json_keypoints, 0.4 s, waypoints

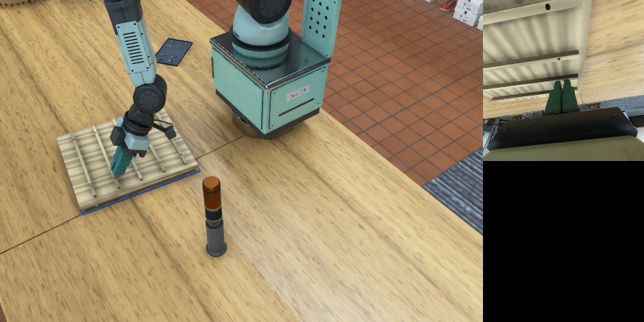R 457 4 68, 51 -7 -86, 10 99 -2, 6. Camera 645 818 912, -39 -57 -73, -82 57 -1
{"arm": {"points": [396.5, 12.0, 171.4, 456.0, -9.4, 68.5, 458.7, 16.6, 68.0]}}

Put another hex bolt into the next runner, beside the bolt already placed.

{"arm": {"points": [396.6, 12.5, 169.5, 456.3, -5.8, 66.5, 458.4, 14.3, 66.1]}}
